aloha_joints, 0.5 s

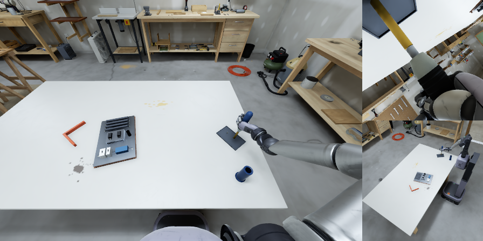R joints 132 61 1 103 -73 42 -97, 568 -341 906, 94 -33 -8, 32 93 -18, 0, tips 14 55 98, 17 60 105, 4 32 102, -10 44 100. Torso joints 736. Base. Head 0 50. Camera 128 -3 1405, 65 0 -76, 0 -100 0
[2.305, 1.065, 0.015, 1.792, -1.276, 0.729, -1.688, 0.00, 0.014, 0.055, 0.098, 0.017, 0.060, 0.105, 0.004, 0.032, 0.102, -0.010, 0.044, 0.100, 0.736, 0.000, 0.000, 0.000, -0.001, 0.866]

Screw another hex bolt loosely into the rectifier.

[2.335, 1.062, 0.001, 1.799, -1.274, 0.713, -1.681, 0.00, 0.016, 0.067, 0.091, 0.017, 0.054, 0.103, 0.005, 0.027, 0.099, -0.010, 0.044, 0.101, 0.736, 0.000, 0.000, 0.000, 0.000, 0.866]
